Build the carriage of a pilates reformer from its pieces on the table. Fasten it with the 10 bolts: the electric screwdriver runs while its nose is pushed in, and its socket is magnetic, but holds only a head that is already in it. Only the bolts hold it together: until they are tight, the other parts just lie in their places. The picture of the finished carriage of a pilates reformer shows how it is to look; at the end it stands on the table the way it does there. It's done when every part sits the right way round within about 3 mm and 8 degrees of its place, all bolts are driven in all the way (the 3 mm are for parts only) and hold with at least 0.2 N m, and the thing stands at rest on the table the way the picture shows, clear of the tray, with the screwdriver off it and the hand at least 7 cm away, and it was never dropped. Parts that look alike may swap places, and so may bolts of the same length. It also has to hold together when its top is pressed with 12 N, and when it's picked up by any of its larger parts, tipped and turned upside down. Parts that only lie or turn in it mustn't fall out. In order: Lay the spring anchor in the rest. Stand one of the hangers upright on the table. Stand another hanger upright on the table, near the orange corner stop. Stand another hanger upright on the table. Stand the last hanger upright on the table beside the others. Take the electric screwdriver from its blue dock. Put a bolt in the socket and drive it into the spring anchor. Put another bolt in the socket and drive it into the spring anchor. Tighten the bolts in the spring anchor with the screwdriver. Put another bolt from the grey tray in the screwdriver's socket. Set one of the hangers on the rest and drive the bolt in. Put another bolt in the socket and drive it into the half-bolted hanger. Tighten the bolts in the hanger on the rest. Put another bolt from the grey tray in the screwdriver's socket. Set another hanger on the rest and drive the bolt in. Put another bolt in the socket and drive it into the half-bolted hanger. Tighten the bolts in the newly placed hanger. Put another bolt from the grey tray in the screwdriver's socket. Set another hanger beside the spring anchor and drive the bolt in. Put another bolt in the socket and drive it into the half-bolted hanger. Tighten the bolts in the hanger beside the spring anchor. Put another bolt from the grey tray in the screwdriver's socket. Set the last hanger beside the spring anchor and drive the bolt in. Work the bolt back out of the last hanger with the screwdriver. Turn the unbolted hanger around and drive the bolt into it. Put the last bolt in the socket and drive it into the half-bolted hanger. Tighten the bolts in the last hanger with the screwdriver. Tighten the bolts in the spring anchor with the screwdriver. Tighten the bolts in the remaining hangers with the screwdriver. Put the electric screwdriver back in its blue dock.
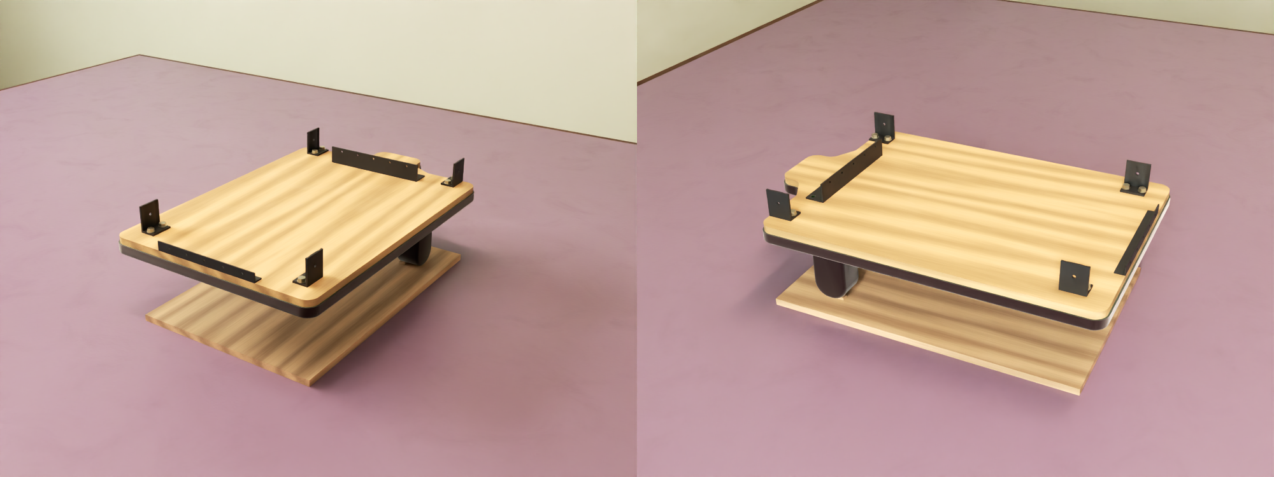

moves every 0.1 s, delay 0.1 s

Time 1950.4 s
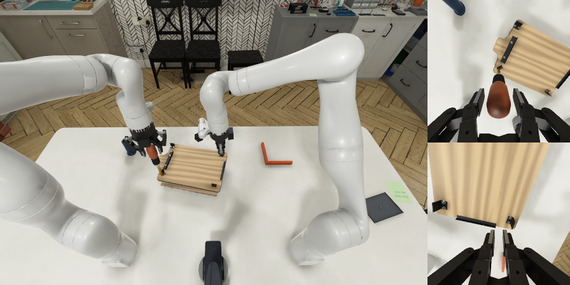C550 R510667375511599500495501600015e570554353 L445642355499600501597500523048e419528289

L500500500500500500461
hold
hold
hold
hold
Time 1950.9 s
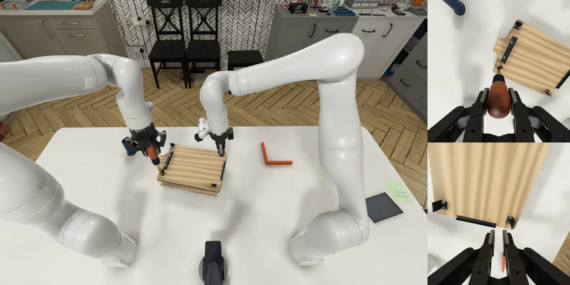C550 R510667375511599500495501600015e570554353 L445642355499600501597500523034e419528289

hold
hold
hold
hold
hold
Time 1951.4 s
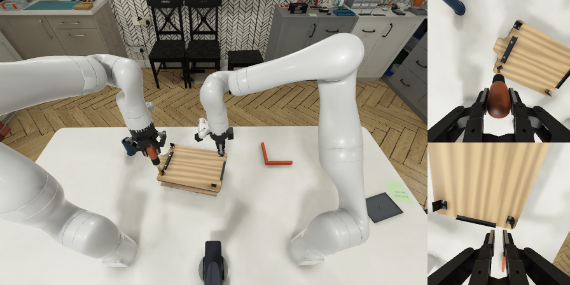C550 R510667375511599500495501600015e570554353 L445642355499600501597500523034e418528289

hold
hold
hold
hold
hold
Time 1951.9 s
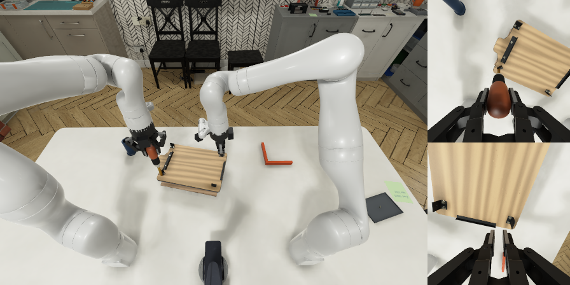C550 R510667375511599500495501600015e570554353 L445642355499600501597500523034e419528289

hold
hold
hold
hold
hold
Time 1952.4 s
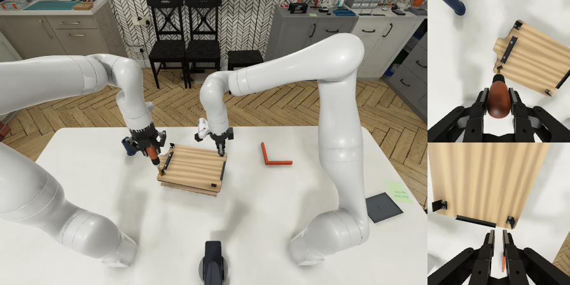C550 R510667375511599500495501600015e570554353 L445642355499600501597500523034e419528289

hold
hold
hold
hold
hold
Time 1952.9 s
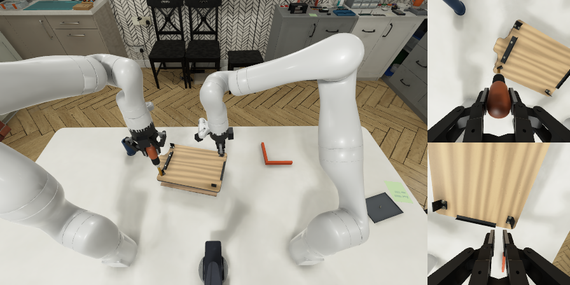C550 R510667375511599500495501600015e570554353 L445642355499600501597500523034e419528289

hold
hold
hold
hold
hold
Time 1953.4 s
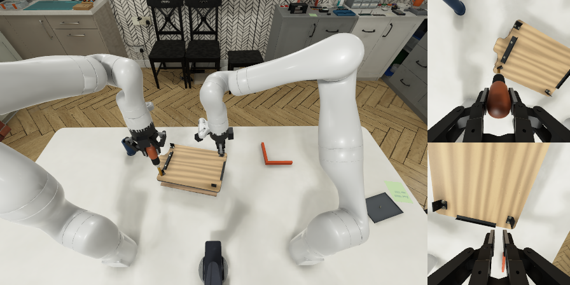C550 R510667375511599500495501600015e570554353 L445642355499600501597500523034e419528289

hold
hold
hold
hold
hold
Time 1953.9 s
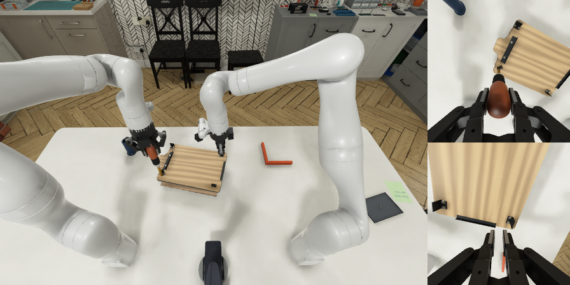C550 R510667375511599500495501600015e570554353 L445642355499600501597500523034e419528289

hold
hold
hold
hold
hold
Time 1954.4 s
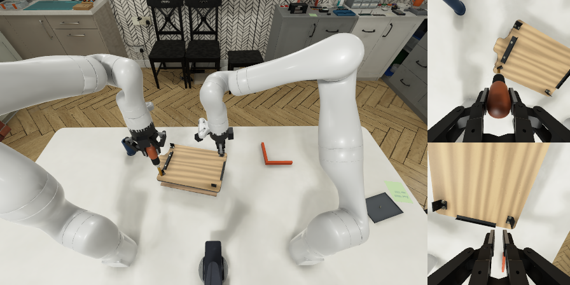C550 R510667375511599500495501600015e570554353 L445642355499600501597501523034e419528289

hold
hold
hold
hold
hold
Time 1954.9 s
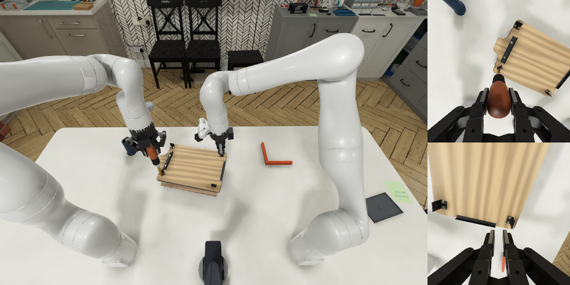C550 R510667375511599500495501600015e570554353 L445642355499600501597500523034e418528289

hold
hold
hold
hold
hold
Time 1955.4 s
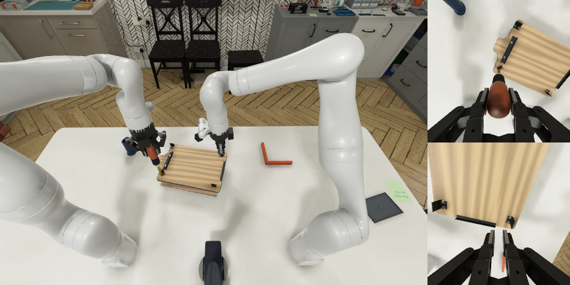C550 R510667375511599500495501600015e570554353 L445642355499600501597501523034e418528289

hold
hold
hold
hold
hold
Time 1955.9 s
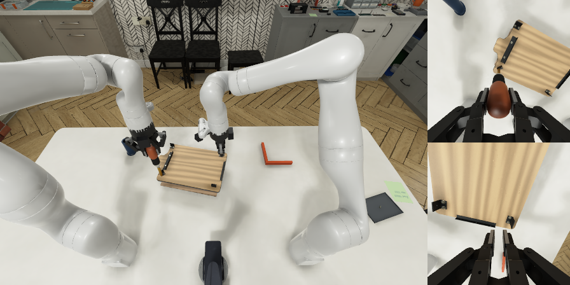C550 R510667375511599500495501600015e570554353 L445642355499600501597501523034e418528289

hold
hold
hold
hold
hold
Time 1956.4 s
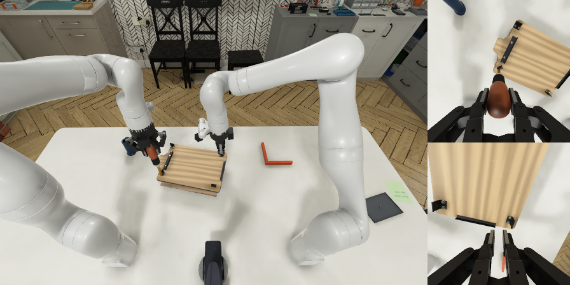C550 R510667375511599500495501600015e570554353 L445642355499600501597501523034e419528289

hold
hold
hold
hold
hold
